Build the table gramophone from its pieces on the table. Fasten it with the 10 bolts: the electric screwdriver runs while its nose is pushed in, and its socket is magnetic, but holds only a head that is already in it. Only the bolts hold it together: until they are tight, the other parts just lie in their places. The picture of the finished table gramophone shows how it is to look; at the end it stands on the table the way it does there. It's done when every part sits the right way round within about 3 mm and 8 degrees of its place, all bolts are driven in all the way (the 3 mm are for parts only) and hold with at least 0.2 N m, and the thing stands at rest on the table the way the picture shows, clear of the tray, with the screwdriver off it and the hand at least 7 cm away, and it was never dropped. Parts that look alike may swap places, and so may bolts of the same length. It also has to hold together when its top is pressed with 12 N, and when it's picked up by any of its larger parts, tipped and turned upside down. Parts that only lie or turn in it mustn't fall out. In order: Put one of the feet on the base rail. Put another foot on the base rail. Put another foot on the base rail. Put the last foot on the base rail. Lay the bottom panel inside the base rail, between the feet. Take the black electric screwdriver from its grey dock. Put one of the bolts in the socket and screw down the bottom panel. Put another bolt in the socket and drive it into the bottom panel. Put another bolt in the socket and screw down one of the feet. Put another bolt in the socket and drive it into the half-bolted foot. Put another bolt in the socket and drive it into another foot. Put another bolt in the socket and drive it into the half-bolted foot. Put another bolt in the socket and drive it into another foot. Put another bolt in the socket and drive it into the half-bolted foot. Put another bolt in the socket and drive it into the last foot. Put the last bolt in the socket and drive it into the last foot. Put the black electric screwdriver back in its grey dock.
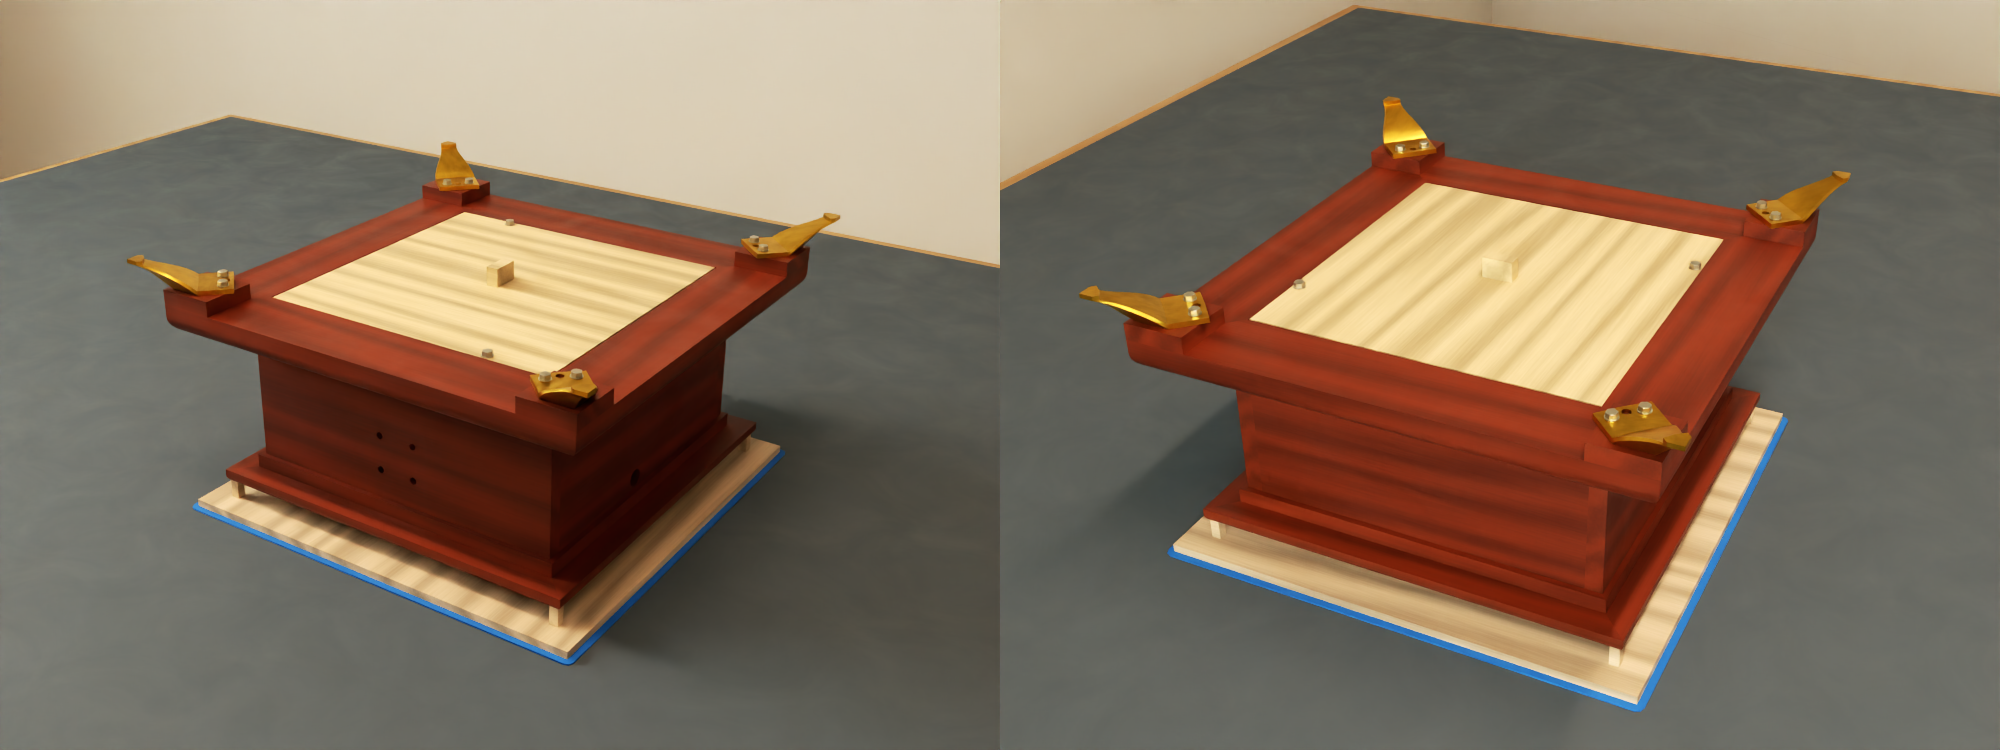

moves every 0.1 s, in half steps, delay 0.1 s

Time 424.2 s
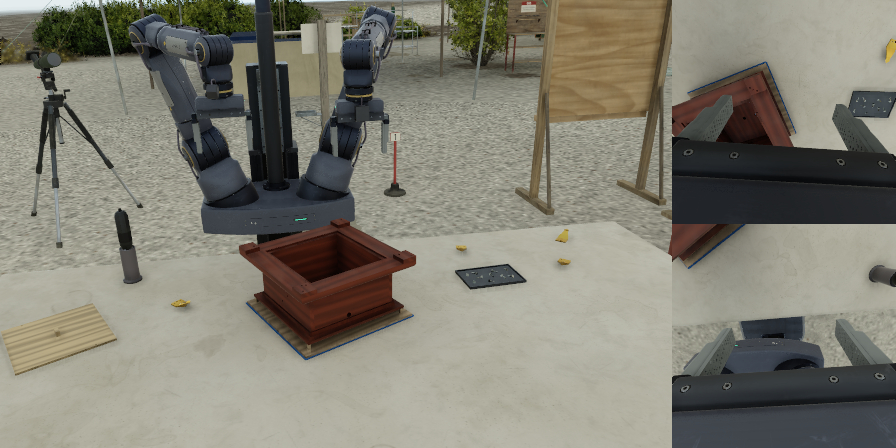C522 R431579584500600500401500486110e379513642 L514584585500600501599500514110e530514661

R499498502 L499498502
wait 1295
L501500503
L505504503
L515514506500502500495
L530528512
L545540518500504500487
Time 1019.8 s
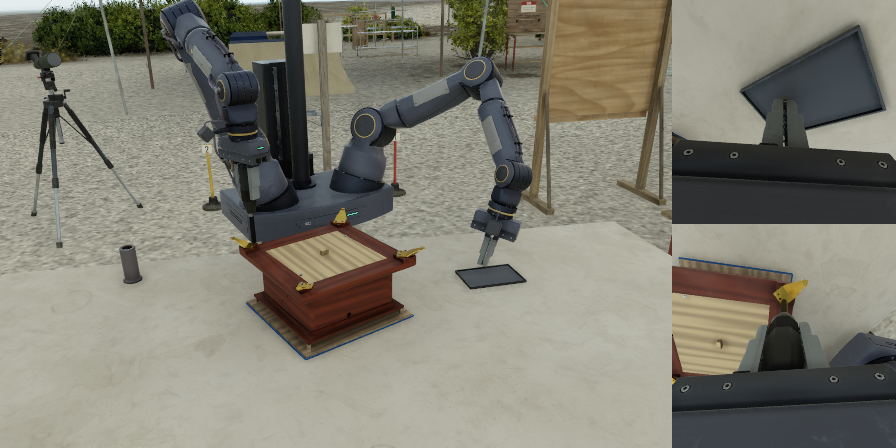C522 R450595542501600500428501569031e411505602 L589653567469594489591526469002e596548633

L505494498521422523500
L505494498524422523500
L505492498526424524500
L506492497526426524500e503506499
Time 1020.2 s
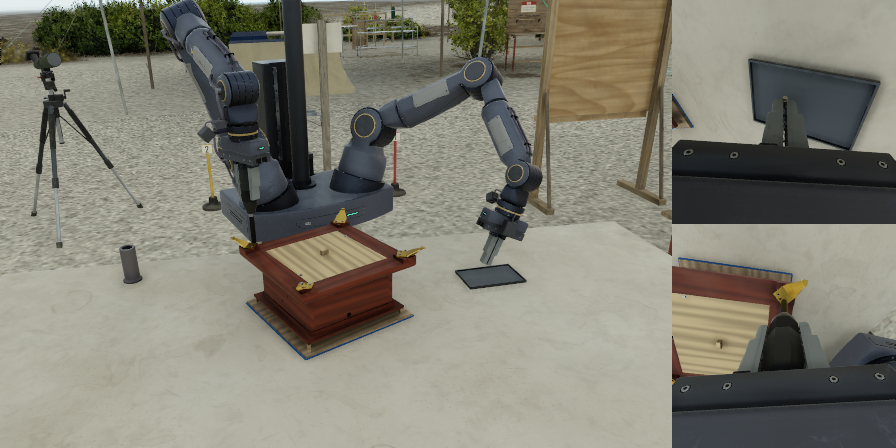C522 R450595542500600500428501569031e411505602 L591652566460591485586542528002e596548632

L506494497527428525500
R498508503 L506494497531428527500
L504492498533426528500
L505492498534430526500
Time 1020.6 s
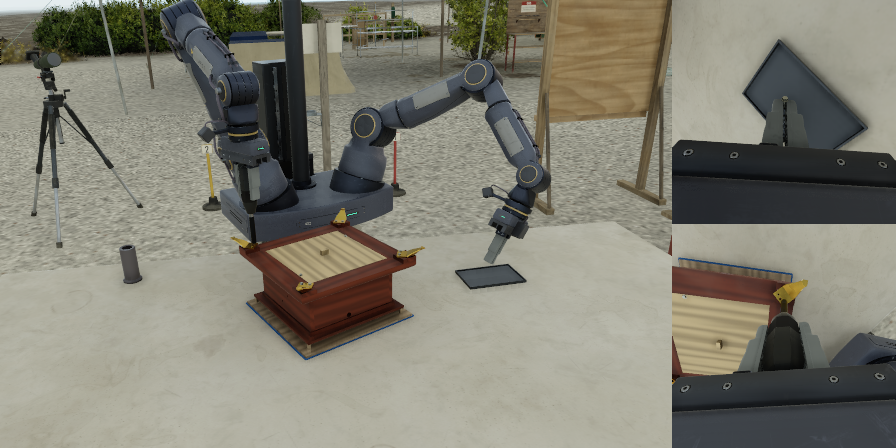C522 R450595542500600499428501569031e411505602 L592651565452586481548544576002e596549631

L507494499535432527500
L505494498536432530500
R497508501 L505494498536432530500
L503494499537436528500
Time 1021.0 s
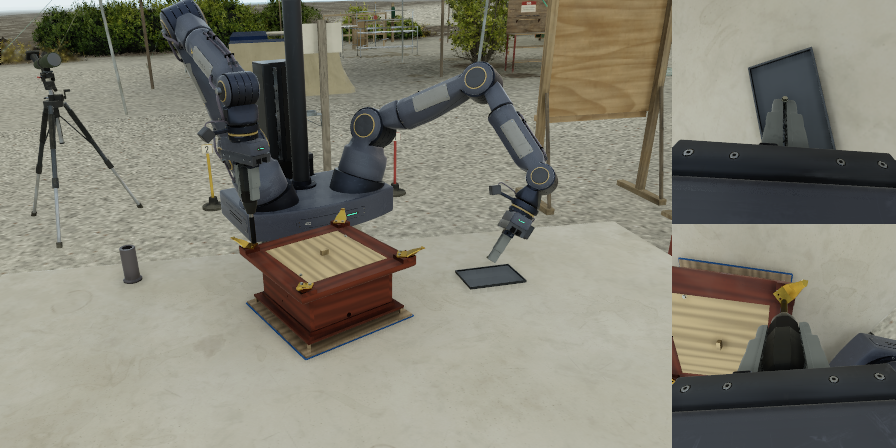C522 R450595542500600499428501569031e411505602 L594650565445580477495524597002e596550629

L503494499534446526500
R498508503 L503494499526460519500
L504496500516474512500
L502496501508486507500
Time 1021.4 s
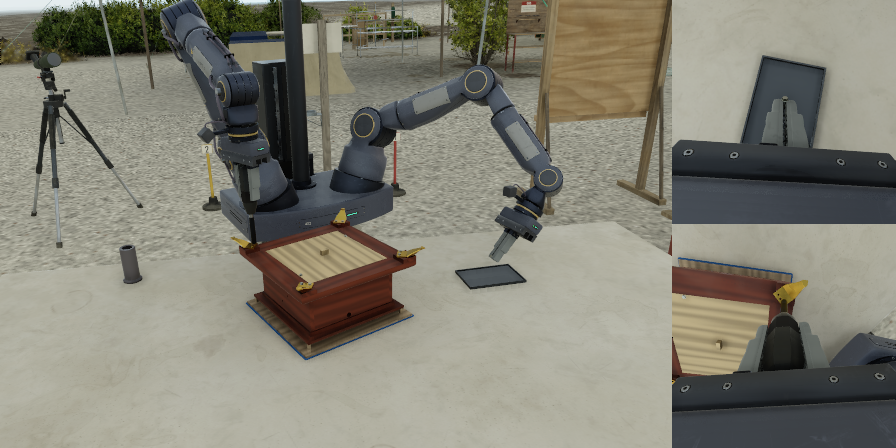C522 R450595542500600499428501569031e411505602 L595649565440576475463502593002e596552627

L500498500503496502500
R497508501
L497498501500500500500
hold
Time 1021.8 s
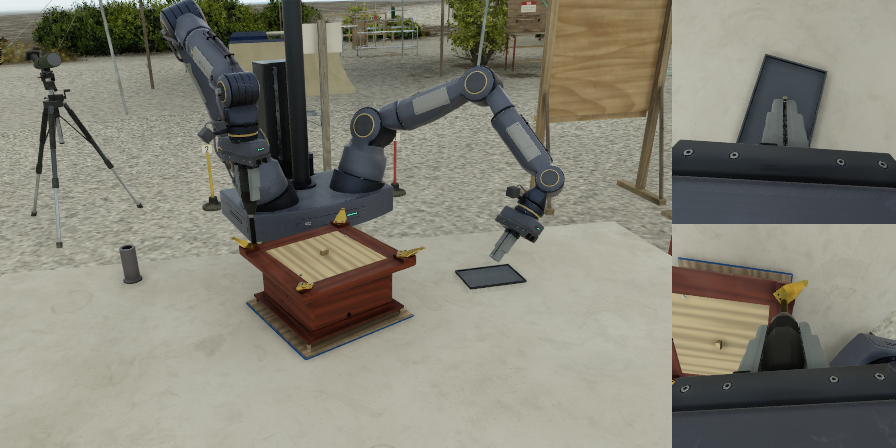C522 R450595542500600500428501569031e411505602 L595649565440576475461500592002e596552627

hold
hold
hold
R499508502
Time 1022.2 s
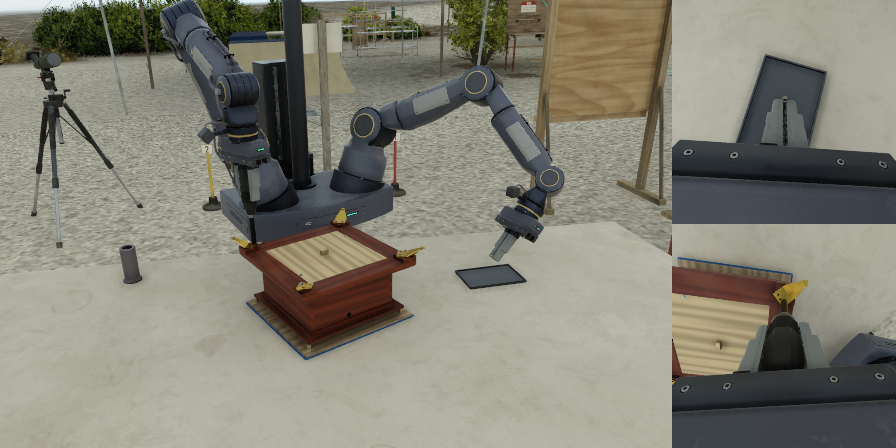C522 R450595542501600500428501569031e411505602 L595649565440576475461500592002e596552627

hold
hold
hold
hold
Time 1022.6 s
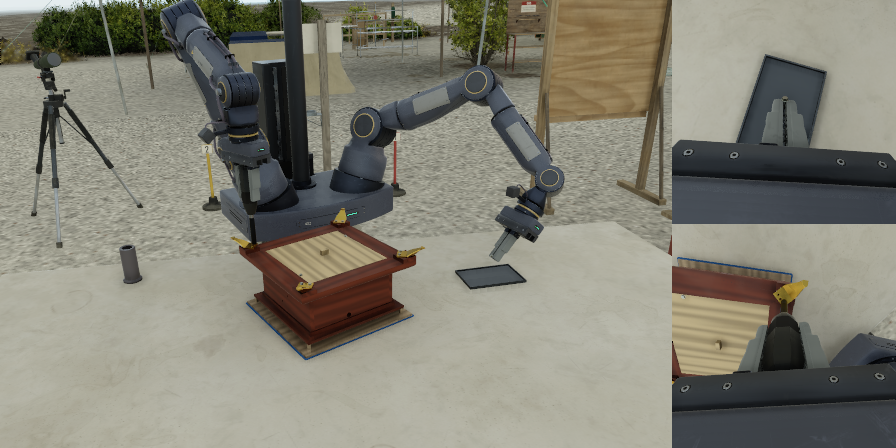C522 R450596542500600500427500569031e412505602 L595649565440576475461500592002e596552627

hold
hold
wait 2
R499508502
hold
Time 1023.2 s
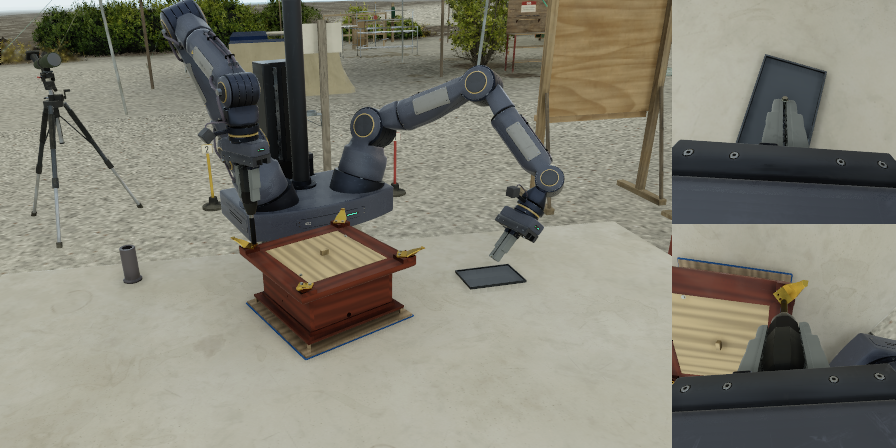C522 R450596542500600500428500569031e412505602 L595649565440576475461500592002e596552627

hold
hold
hold
hold
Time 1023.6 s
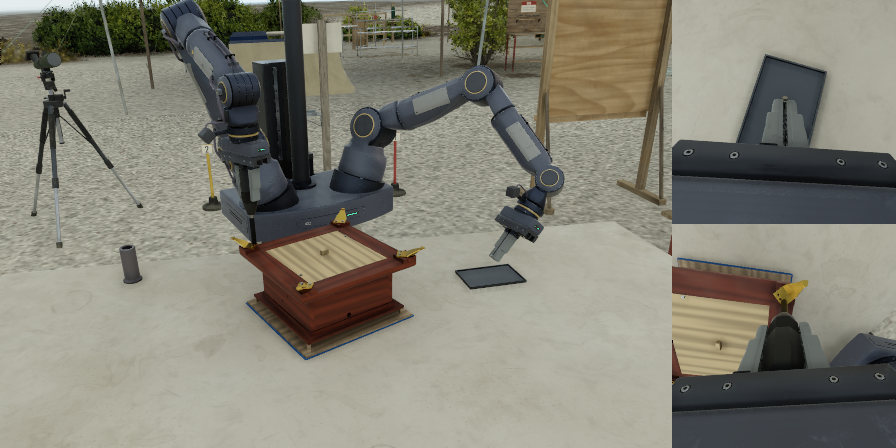C522 R450596542500600500428500569031e412505602 L595649565440576475461500592002e596552627

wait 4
R499504502
R497498501
R499486502
R502476501
R514466503499500497500 L499498502
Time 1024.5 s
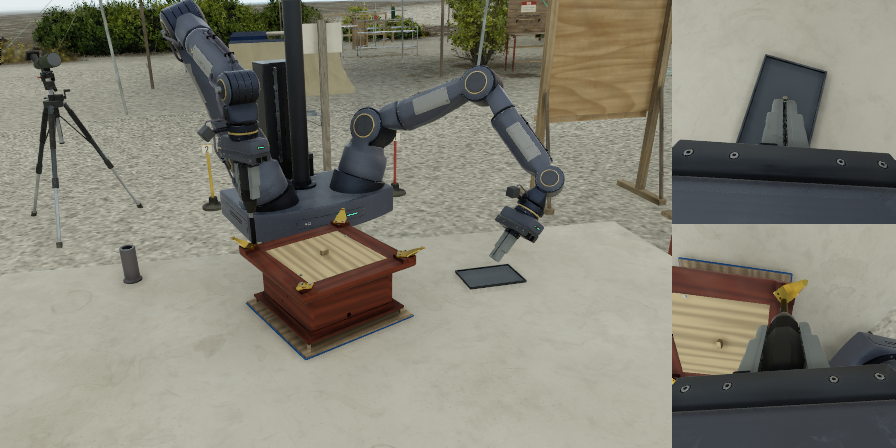C522 R451593541500600499428501569031e411506603 L595649565440576475461500592002e596552627

R531464506503500495500
R552476509505500491500
R568488509504500489500
R576494511505500487500
